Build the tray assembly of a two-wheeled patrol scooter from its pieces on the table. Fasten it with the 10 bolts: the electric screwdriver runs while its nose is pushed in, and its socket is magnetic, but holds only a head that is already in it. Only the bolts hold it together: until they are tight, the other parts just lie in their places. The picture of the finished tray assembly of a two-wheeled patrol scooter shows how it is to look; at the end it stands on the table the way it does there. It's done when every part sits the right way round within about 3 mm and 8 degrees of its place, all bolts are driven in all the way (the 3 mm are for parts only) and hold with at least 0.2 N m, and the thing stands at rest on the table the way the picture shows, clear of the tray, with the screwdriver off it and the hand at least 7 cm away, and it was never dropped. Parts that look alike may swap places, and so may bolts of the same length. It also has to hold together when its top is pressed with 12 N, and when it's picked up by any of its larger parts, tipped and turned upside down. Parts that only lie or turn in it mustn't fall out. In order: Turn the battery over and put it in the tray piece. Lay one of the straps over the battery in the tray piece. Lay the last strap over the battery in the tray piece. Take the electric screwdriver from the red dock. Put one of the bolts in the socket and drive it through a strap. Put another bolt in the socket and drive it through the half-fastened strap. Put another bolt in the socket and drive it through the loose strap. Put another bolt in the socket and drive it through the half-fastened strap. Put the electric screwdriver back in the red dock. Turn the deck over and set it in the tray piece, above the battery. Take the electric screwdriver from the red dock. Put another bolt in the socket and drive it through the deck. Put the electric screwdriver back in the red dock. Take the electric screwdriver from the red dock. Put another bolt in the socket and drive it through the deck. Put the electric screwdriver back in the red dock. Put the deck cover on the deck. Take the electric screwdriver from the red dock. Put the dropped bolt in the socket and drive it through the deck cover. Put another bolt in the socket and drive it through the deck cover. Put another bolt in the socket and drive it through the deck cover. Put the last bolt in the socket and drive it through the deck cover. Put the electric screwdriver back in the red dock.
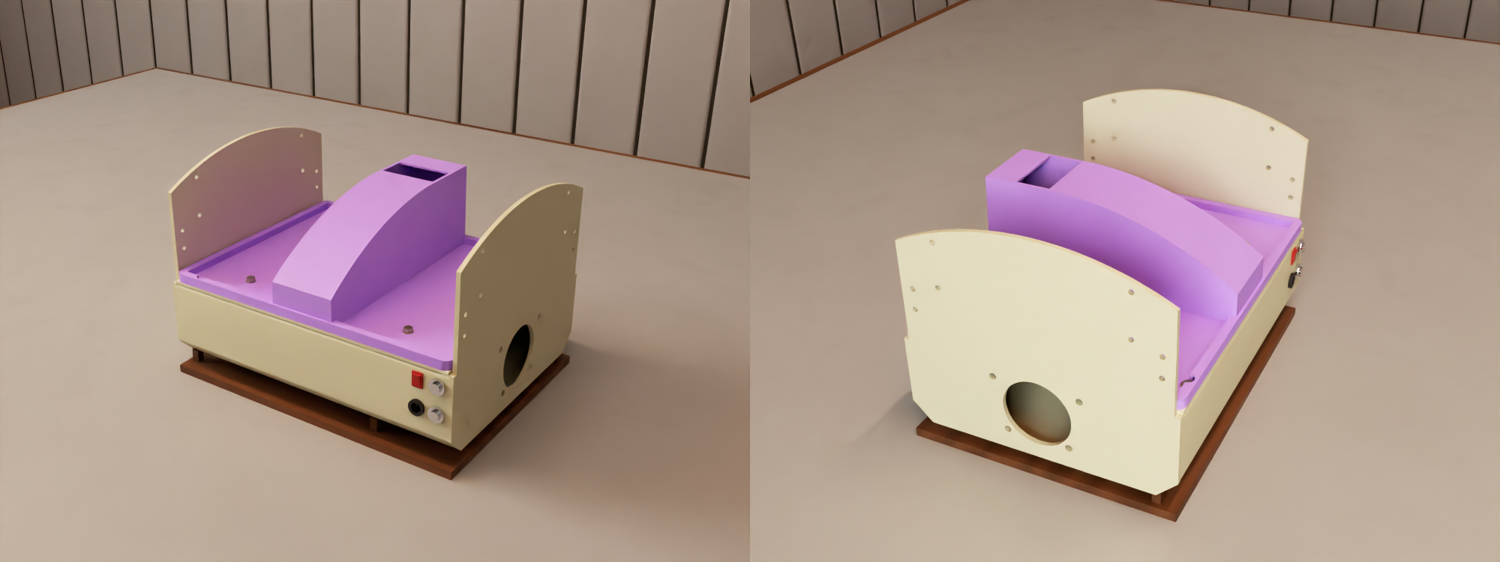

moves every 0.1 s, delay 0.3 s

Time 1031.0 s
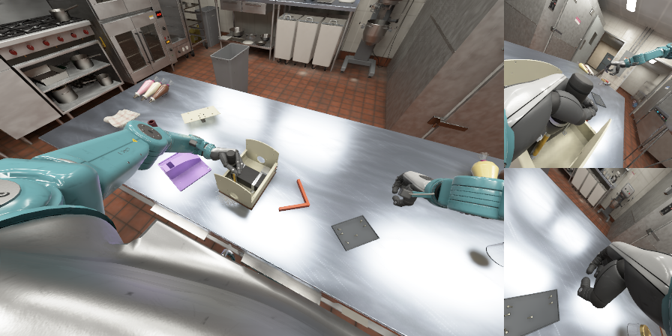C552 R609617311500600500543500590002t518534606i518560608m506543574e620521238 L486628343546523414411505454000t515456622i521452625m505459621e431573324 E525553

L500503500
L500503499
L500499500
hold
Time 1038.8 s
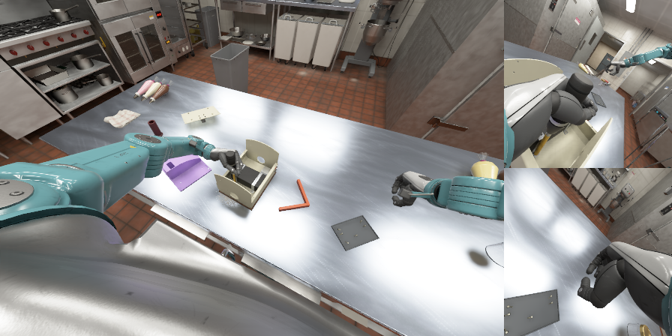C552 R609618311500600500543500590002t518534606i518560608m506543574e620521238 L486629343546522414411506454000t515456622i521452625m505459621e432579321 E525553

hold
hold
hold
hold
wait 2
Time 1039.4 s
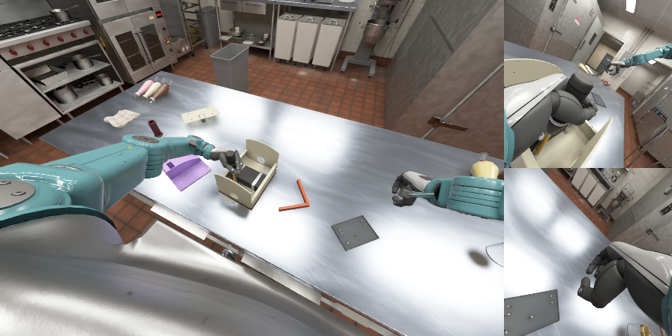C552 R609617311500600500543500590002t518534606i518560608m506543574e620521238 L486629343546522414411506454000t515456622i521452625m505459621e432579320 E525553

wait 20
L500501500
L501502499
L502504499
L501505499
L500504499500501501500
hold
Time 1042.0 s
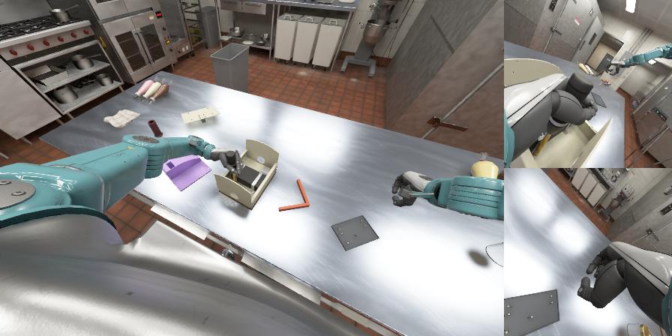C552 R609617311500600500543500590002t518534606i518560608m506543574e620521238 L486629343546523414411506454000t515456622i521452625m505459621e432579320 E525553

L500503499
hold
L500503498
hold
